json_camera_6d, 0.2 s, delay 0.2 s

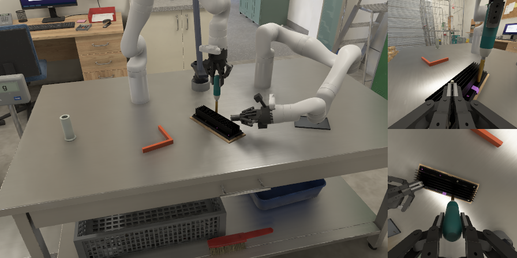R 98 -207 1381, 2 84 54, -83 -28 48, 31. L 178 -47 1359, -95 8 31, 22 -53 82, 2. Camera 778, -2 -84 -54
{"right": {"position": [0.098, -0.207, 1.381], "rotation": [-0.554, 0.459, -0.695, -0.832, -0.281, 0.478], "gripper": 0.031}, "left": {"position": [0.178, -0.047, 1.359], "rotation": [-0.226, -0.844, -0.487, 0.220, -0.531, 0.818], "gripper": 0.002}}

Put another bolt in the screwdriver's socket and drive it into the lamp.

{"right": {"position": [0.097, -0.213, 1.377], "rotation": [-0.554, 0.461, -0.693, -0.832, -0.280, 0.479], "gripper": 0.000}, "left": {"position": [0.178, -0.035, 1.367], "rotation": [-0.225, -0.843, -0.488, 0.220, -0.532, 0.817], "gripper": 0.001}}
